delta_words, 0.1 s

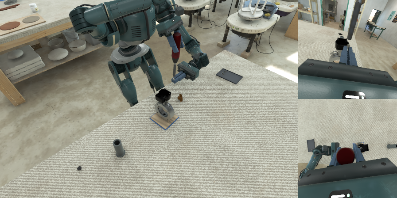R 103 417 687, 38 87 -31, -63 0 -77, 35. L 99 614 703, -77 11 -62, -63 0 78, 3. Base. Camera 836, -4 73 69, 100 5 0

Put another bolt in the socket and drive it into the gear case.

R left 1 down 2 away 2 close 35 L right 0 open 1 B500500500
